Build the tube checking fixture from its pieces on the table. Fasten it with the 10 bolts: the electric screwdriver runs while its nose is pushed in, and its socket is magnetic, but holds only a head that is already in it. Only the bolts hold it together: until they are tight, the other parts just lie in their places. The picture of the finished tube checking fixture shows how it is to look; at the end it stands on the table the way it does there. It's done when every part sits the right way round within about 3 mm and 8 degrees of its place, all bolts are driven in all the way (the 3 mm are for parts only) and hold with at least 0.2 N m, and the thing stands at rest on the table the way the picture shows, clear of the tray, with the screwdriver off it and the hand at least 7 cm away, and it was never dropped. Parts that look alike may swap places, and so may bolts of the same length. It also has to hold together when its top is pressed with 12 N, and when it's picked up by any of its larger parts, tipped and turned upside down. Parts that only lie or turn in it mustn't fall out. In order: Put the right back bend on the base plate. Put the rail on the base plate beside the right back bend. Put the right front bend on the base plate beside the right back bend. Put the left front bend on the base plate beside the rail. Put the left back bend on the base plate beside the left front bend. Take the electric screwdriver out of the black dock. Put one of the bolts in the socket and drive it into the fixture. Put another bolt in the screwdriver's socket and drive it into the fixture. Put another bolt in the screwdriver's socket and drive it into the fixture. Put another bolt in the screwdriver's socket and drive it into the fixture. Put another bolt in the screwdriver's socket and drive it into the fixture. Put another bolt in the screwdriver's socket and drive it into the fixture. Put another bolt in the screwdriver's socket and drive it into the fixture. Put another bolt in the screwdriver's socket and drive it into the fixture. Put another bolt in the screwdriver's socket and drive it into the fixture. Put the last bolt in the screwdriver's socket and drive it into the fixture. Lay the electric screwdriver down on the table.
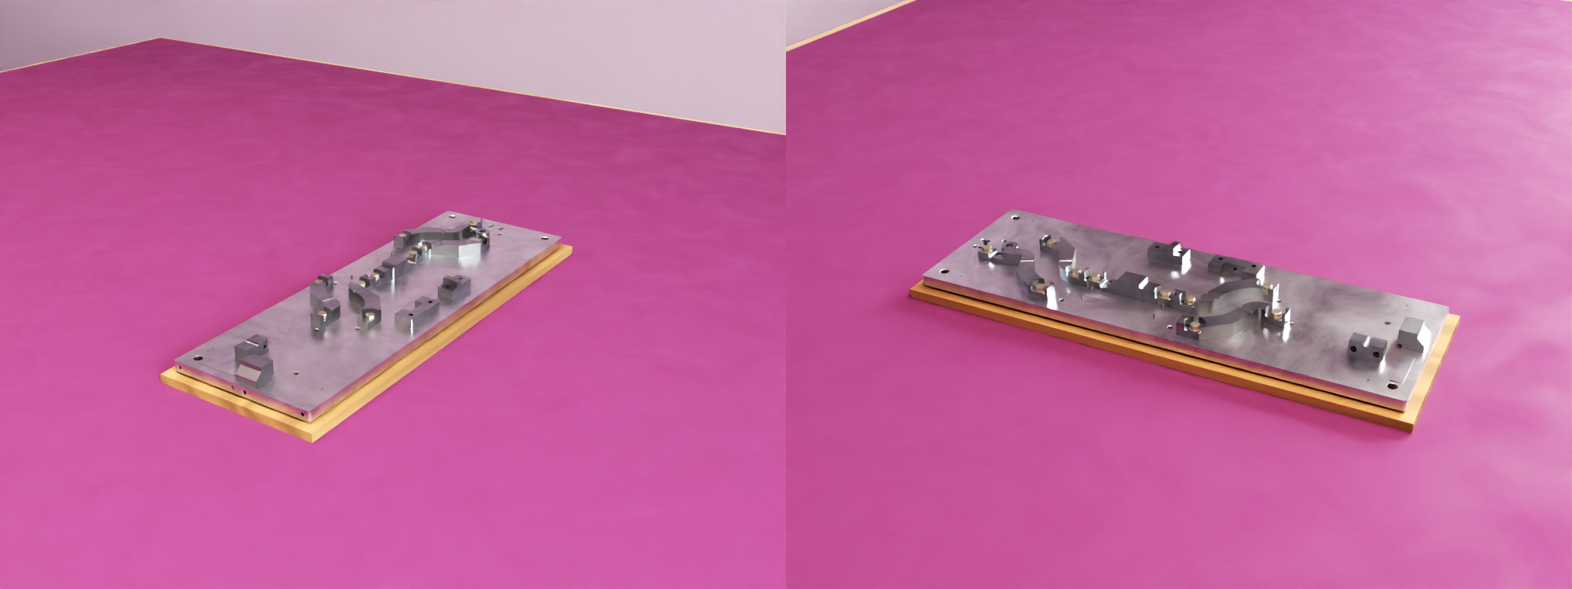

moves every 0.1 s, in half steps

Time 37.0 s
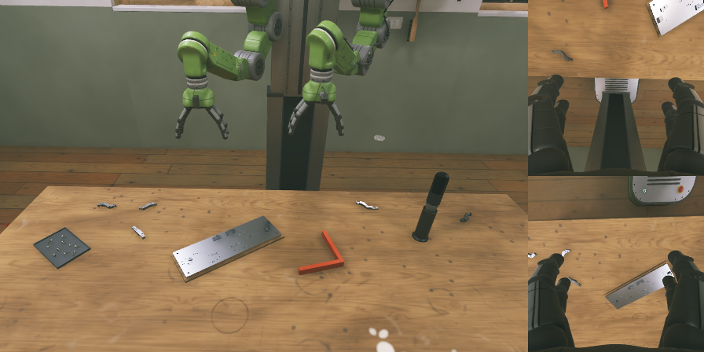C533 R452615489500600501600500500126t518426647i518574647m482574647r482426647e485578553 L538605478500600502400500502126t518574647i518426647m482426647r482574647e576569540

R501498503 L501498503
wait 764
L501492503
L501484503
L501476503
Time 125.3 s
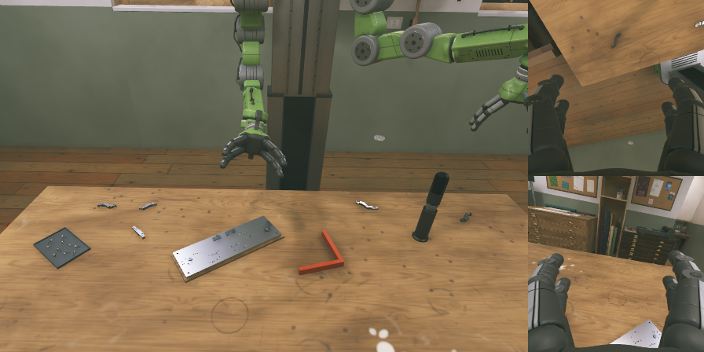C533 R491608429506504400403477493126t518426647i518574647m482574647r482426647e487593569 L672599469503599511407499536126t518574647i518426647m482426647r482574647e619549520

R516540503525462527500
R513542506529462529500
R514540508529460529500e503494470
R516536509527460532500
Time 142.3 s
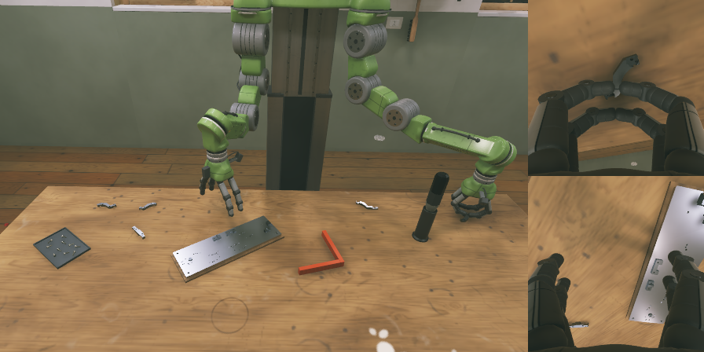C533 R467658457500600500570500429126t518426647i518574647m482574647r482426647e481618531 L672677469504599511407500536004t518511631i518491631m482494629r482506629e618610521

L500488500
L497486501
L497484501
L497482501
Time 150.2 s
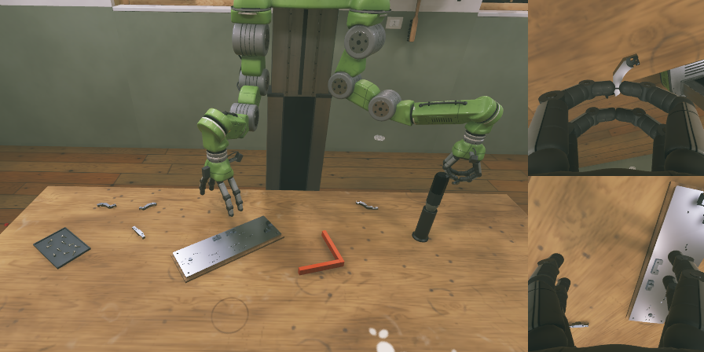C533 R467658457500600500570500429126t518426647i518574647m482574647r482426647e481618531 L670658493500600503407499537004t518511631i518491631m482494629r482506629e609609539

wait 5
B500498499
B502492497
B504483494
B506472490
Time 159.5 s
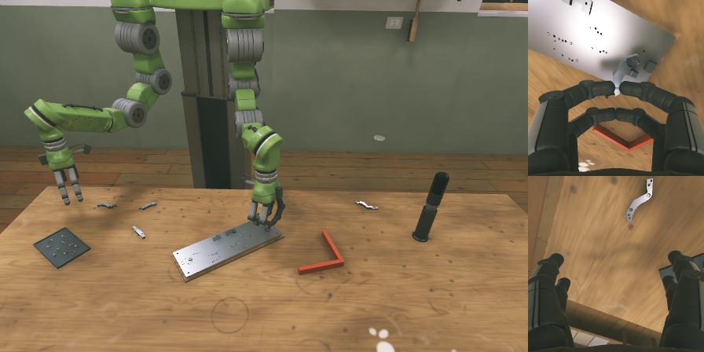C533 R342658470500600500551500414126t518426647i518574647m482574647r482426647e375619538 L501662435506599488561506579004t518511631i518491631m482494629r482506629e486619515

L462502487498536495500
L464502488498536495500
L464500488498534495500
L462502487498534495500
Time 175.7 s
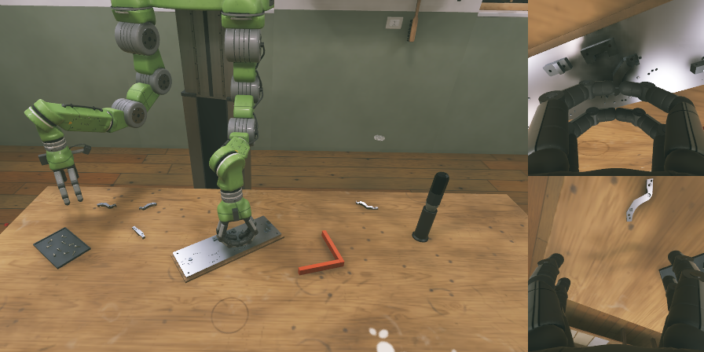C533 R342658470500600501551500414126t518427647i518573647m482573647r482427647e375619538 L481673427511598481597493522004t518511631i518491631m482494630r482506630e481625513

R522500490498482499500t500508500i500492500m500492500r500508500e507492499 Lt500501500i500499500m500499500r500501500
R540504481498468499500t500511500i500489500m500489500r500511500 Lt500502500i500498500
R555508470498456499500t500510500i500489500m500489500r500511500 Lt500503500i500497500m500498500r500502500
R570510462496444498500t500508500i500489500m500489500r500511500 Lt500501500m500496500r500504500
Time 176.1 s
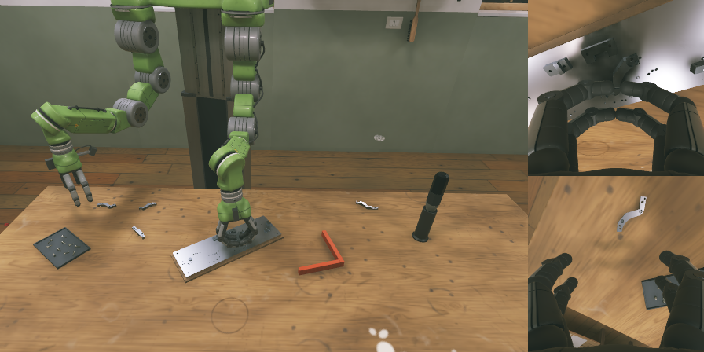C533 R351660466501600500569499428106t518439647i518561647m482561647r482439647e377619537 L481673427511598481597493522007t518512631i518489631m482493630r482507630e481624513

R583510457496434498500t500505500i500489500m500489500r500511500 L500494500m500496501r500504501
R589512455495428498500t500505500i500489500m500489500r500511500 L500488500
R590512453495426498500t500506500i500489500m500489500r500511500 L499480502m500498501r500502501
R590510453495428498500t500507499i500489495m500489495r500511495 L500472504
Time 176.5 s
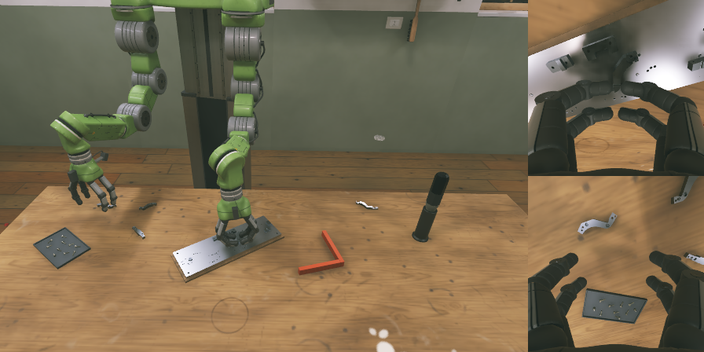C533 R370662457502600498596497473087t518446647i518549647m482549647r482451647e381621532 L481671427511597481597493522009t518512631i518488631m482489630r482511630e481624513

R590510453495428498500t500508500i500489491m500489491r500511491 L500468504
R587510454494428499500t500508499i500488485m500488485r500512485 L501474503
R586510451492428498500t500509496i500489488m500489488r500511488 L500480500
R586512451492430498500t500509492i500489492m500489492r500511492
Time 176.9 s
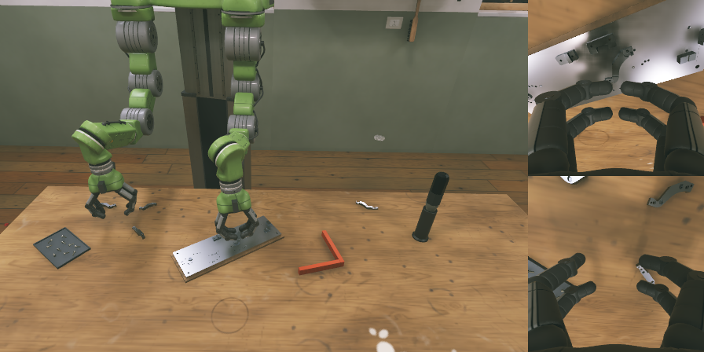C533 R390665448504600496596497527061t518456646i518533634m482533634r482467634e386622524 L481666427511597481597493522009t518512631i518488631m482488631r482512631e481622512

R584512455491432500500t500509489i500489497m500489497r500511497
R575516462493440501500t500512488i500490499m500490499r500510499
R560518470494452499500t500510492i500495500m500495500r500505500
R540520481494466499500t500509495i500495500m500495500r500505500
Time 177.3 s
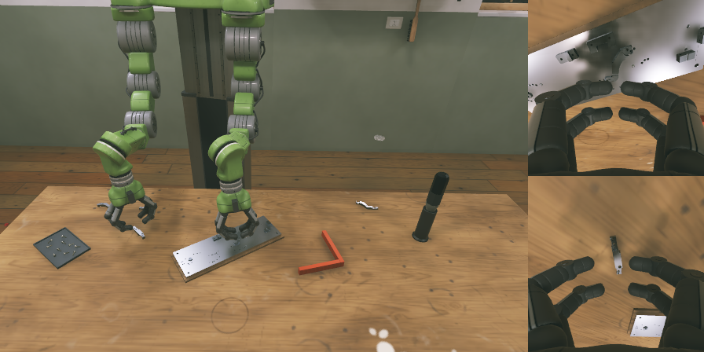C533 R406669440506600494575499566036t518470632i518522631m482522631r482478631e392621517 L481665427511598481597493522009t518512631i518488631m482488631r482512631e481622512

R523520488496480500500t500506498i500496500m500496500r500504500
R509518495t500505500
R500512500498498499500t500507500
Rt500506500
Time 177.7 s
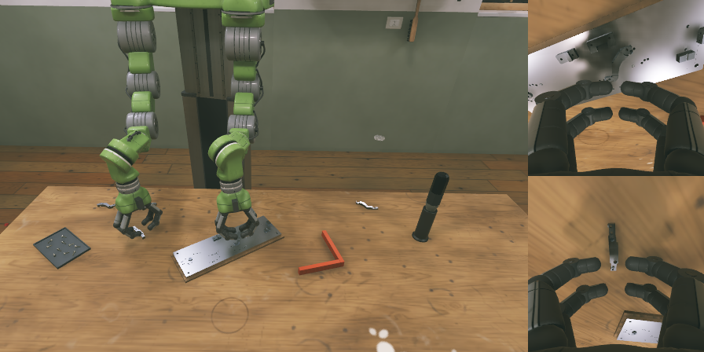C533 R409673438506600493568501573025t518477631i518518631m482518631r482482631e393622517 L481665427511598481597493522009t518512631i518488631m482488631r482512631e481622512

Rt500505500
Rt500502498i500494497m500494497r500506497
R499500502t500506496i500488494m500488494r500512494
Rt500501500i500501500m500501500r500499500
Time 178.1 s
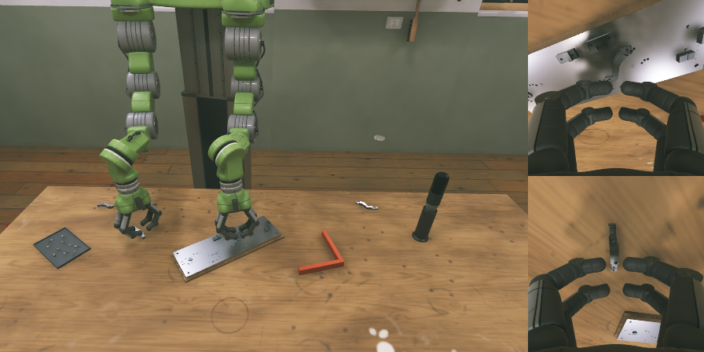C533 R409673438506600493568501573015t518483629i518513628m482513628r482487628e393622517 L481665427511598481597493522009t518512631i518488631m482488631r482512631e481622512

hold
hold
hold
hold
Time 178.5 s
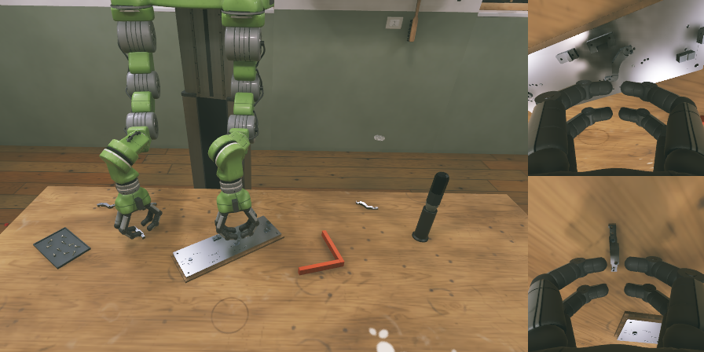C533 R409673438506600493568501573020t518482630i518518630m482518630r482482630e393622517 L481665427511598481597493522009t518512631i518488631m482488631r482512631e481622512

Rt500499500
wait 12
Rt500501500i500499500m500499500r500501500
R498502504t500502499i500498499m500498499r500502499
R497508503502500501500t500505498i500493497m500493497r500507497
R495514502t500508496i500489494m500489494r500511494
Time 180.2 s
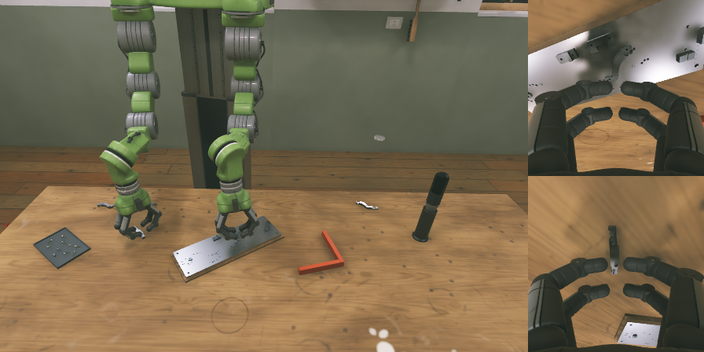C533 R409674438506600494568500573013t518485629i518514629m482514629r482486629e393622517 L481665427511598481597493522009t518512631i518488631m482488631r482512631e481622512

R495516502t500499501i500501501m500501501r500499501
R497514503
R498508504t500495503
R498504504i500503502r500497502
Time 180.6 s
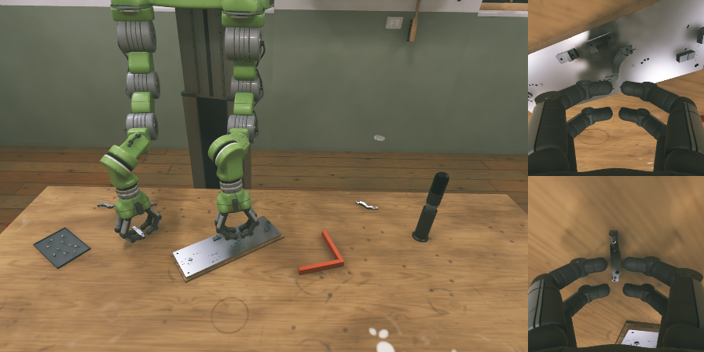C533 R408677439506600494568500573017t518483631i518516630m482516630r482484630e393623517 L481665427511598481597493522009t518512631i518488631m482488631r482512631e481622512

hold
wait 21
R499500502
R500502500t500504500i500497500m500498501r500503500
Rt500507500i500495500m500496501r500505500
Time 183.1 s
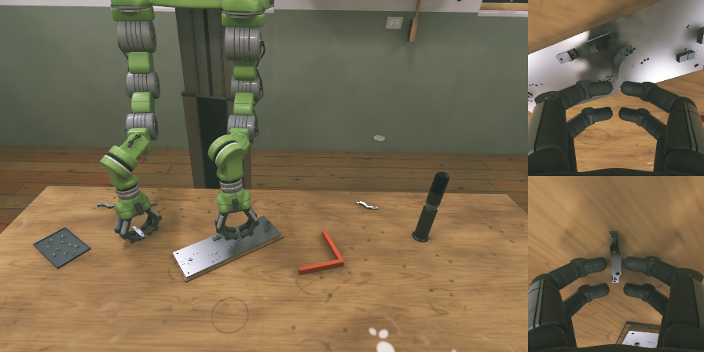C533 R408678438506600494568500573017t518484631i518516631m482517630r482484631e393623517 L481665427511598481597493522009t518512631i518488631m482488631r482512631e481622512

Rt500506500i500495500m500495500r500505500
Rt500504500i500495500m500495500r500505500
Rt500503500i500495500m500494500r500505500
Rt500498500i500500499m500495500r500505500
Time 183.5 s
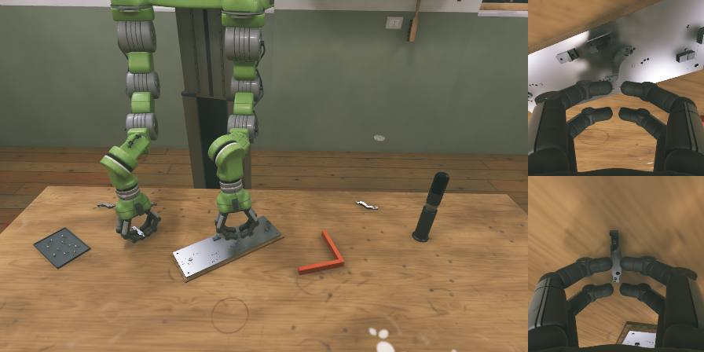C533 R408678438506600494568500573007t518489631i518512631m482511631r482489631e393623517 L481665427511598481597493522009t518512631i518488631m482488631r482512631e481622512

Ri500500499m500495500r500505500
Rt500500499i500498499r500503500
Rt500503498i500495498m500497498r500502498
Rt500505497i500493497m500496496r500504496
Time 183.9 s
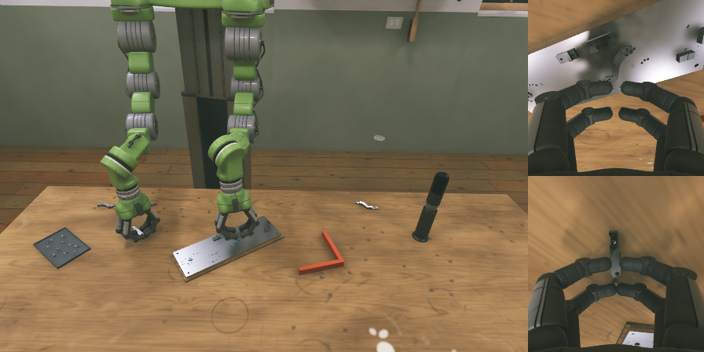C533 R408678438506600494568500573006t518489630i518511630m482507631r482493630e393623517 L481665427511598481597493522009t518512631i518488631m482488631r482512631e481622512

Rt500504498
Ri500493497r500504498
Rt500504498i500492497m500496498r500504498
R498498504
R498496504
R499494502t500505498i500493496
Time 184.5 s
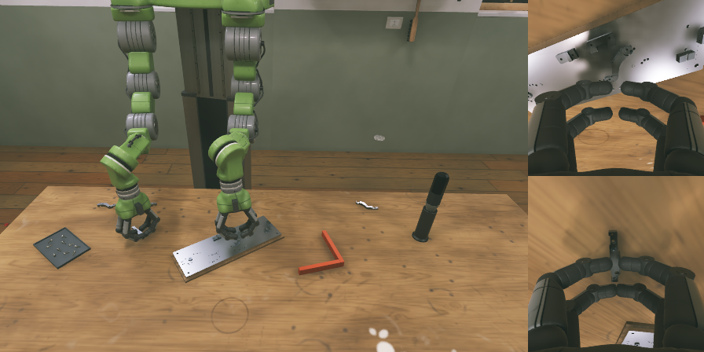C533 R408677439506600494568500573006t518489631i518511631m482506629r482494629e393623517 L481666427511598481597493522009t518512631i518488631m482488631r482512631e481622512

R499490502
R499484502
R499482502
R499484502
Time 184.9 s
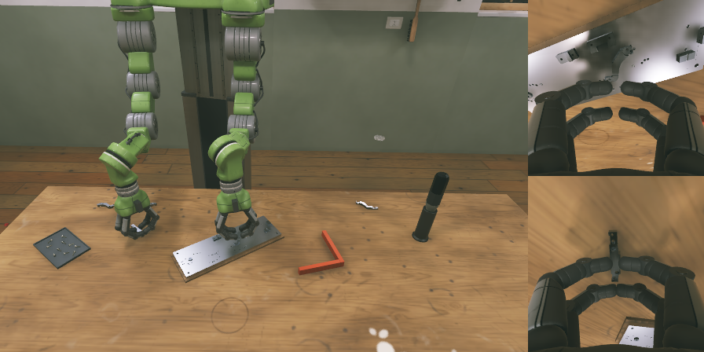C533 R408675438506600494568500573006t518489631i518511631m482506629r482494629e393622517 L481665427511598481597493522009t518512631i518488631m482488631r482512631e481622512

R499488502
R499492502
R501494503
hold
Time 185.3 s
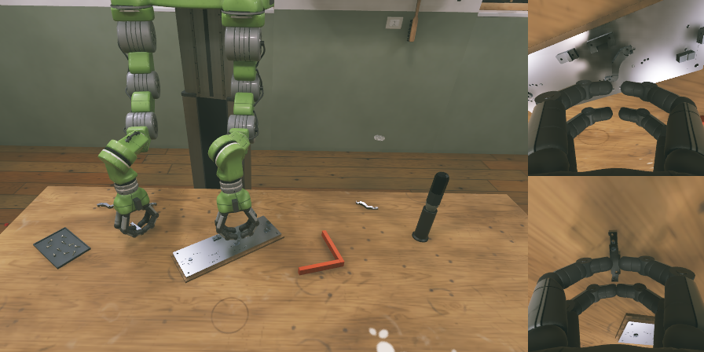C533 R408673438506600494568500573006t518489631i518511631m482506629r482494629e393622517 L481665427511598481597493522009t518512631i518488631m482488631r482512631e481622512

hold
R499498502
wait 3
Ri500492495
hold
hold
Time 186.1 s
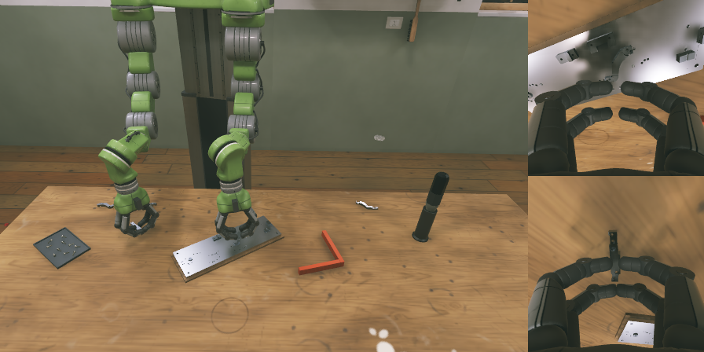C533 R408673438506600494568500573006t518489631i518511631m482506629r482494629e393622517 L481665427511598481597493522009t518512631i518488631m482488631r482512631e481622512

hold
hold
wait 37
R499498502500502500500
R499496502499504497500
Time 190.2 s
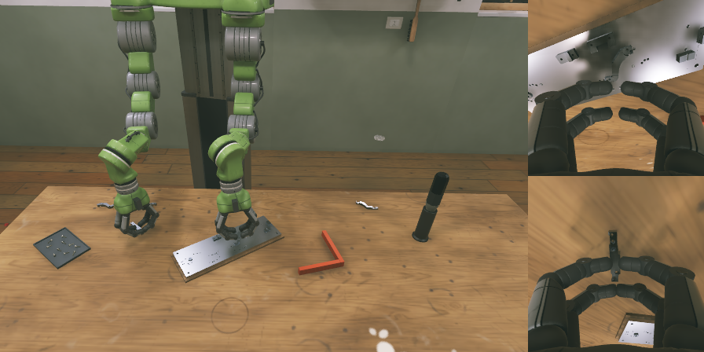C533 R408673438506600494569500572006t518489631i518511631m482506629r482494629e393622517 L481665427511598481597493522009t518512631i518488631m482488631r482512631e481622512

R499494502498504495500
R498492504497506492500
R498492504495510487500 L497496503499502502500m500499500r500501500
R498492504494512484500 L492496503502502505500
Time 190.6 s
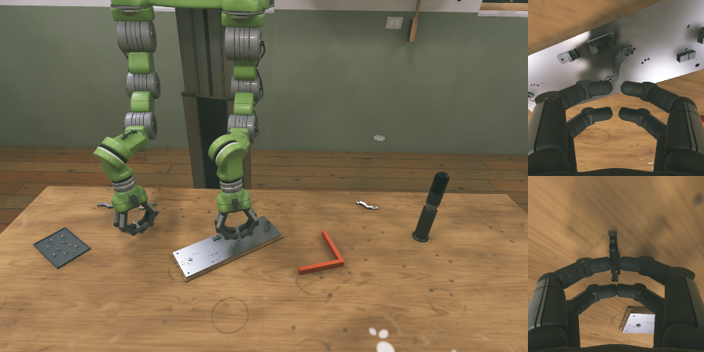C533 R408671438513599491573497568006t518489631i518511631m482506629r482494629e391623518 L481665427510598481598494521009t518512631i518488631m482488631r482512631e481622512

R498490505495514482500 L482494505504504511500t500501500i500499500
R496486505494516480500 L474492508508508517500t500500499
R495488506494518475500 L465490508510510522500t500501500m500499500r500501500
R498486505493520473500 L456484509512510527500
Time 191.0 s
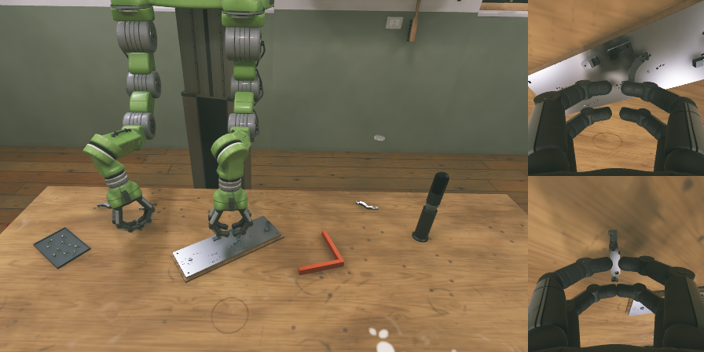C533 R408669439528595484580486559006t518489631i518511631m482506629r482494629e388625523 L474664428496599486599506515010t518513630i518487631m482487631r482513631e481620511

R495484506494522471500 L453484512512512532500t500501500i500499500m500498500r500502500
R495484506496520470500 L452484513511514534500m500499500r500501500
R497486507496520470500 L452484513511514534500t500501500i500498500m500499500r500501500
R497486507496518470500 L453484512511512534500i500499500
